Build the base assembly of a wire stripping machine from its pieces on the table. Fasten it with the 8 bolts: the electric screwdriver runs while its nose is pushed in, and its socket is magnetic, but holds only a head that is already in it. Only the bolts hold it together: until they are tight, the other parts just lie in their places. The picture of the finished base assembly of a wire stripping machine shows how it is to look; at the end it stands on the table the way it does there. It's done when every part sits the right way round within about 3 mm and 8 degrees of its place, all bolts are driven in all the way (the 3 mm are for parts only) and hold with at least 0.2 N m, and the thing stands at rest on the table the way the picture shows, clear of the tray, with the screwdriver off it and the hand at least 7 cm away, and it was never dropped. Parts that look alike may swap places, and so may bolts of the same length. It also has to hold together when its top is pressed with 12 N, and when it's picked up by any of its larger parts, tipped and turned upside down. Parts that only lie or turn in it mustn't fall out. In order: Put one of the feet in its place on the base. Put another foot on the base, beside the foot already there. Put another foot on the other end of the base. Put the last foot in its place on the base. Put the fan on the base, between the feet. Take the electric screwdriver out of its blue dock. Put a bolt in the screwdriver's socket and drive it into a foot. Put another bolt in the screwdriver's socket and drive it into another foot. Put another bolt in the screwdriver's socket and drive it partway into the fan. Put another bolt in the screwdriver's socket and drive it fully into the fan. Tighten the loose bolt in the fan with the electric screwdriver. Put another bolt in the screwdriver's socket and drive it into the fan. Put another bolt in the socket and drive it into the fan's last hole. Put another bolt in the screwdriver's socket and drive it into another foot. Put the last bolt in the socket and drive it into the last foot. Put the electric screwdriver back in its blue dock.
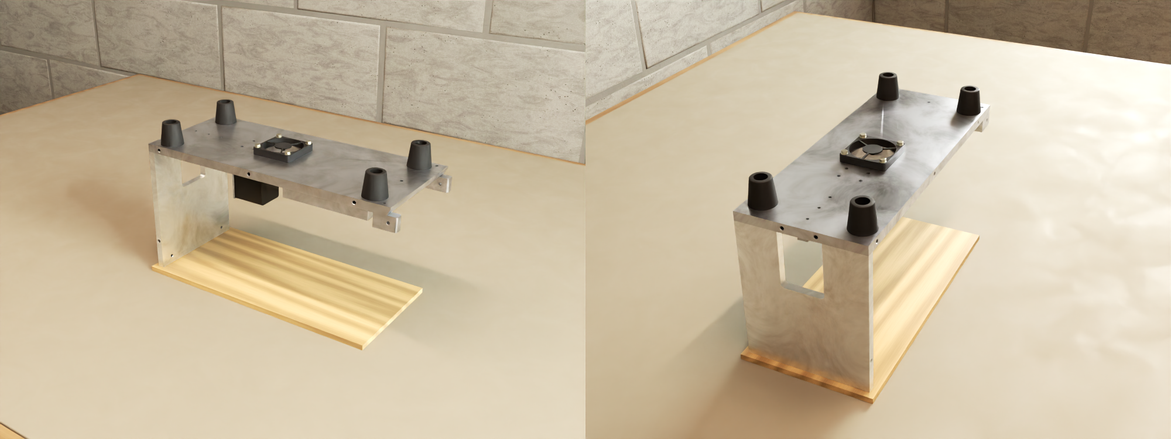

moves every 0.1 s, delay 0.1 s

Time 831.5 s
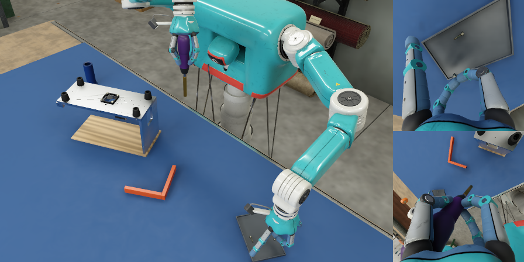C542 R493637481502592460569528567023t500477621i516500618m500514618r480500620e450616554 L556717386500600501446499584000t500505611i586500617m500495611r419500619e602650441

Ri480489487m496489494r531490477 Lr504500502
Ri480489487m496489494r531490478 Lr502500501
Ri480489487m496489494r531490478
Ri480489487m496489494r531490478 Lr501500500
Ri480489487m496489494r531490478
Ri480489487m496489494r531490478 Lr501500500
Ri480489487m496489494r531490478 Lr502500501
Ri480489487m496489494r531490478 L500497501500499500500
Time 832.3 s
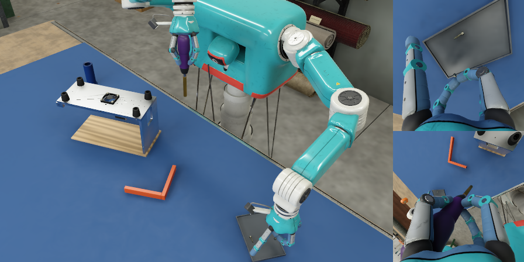C542 R493637481502592460569528567023t500477621i516500618m500514618r480500620e450616554 L556717386500600501446499584000t500505611i585500617m500495611r423500621e602650441

Ri480489487m496489494r531490478 L499495503500498500500
Ri480489487m496489494r531490478 L498492506501495501500
Ri480489487m496489494r531490478 L496488509503489502500
Ri480489487m496489494r531490478 L493486512505483504500
Ri480489487m496489494r531490478 L490485515506477505500
